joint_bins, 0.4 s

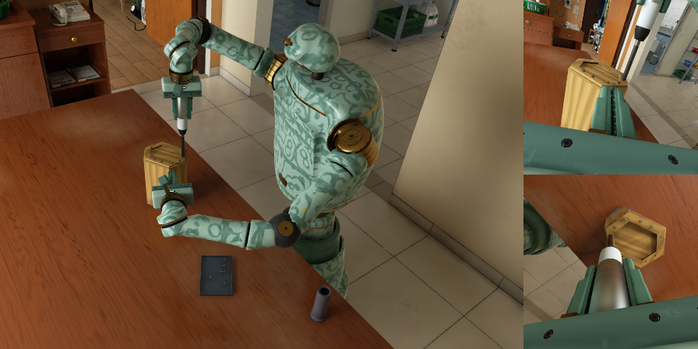R joints 124 30 -92 96 -109 121 -55, 474 -123 360, 0 0 -100, 99 -17 0, 31. L joints 66 22 -53 64 -69 89 -108, 548 9 239, -25 -97 -6, -97 25 6, 2. Torso joints 282. Base. Camera 835 1080 1133, -38 -69 -62, -90 42 9

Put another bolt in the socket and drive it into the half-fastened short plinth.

128 128 128 127 128 128 128 0 129 121 131 117 132 135 112 12 128 128 128 128
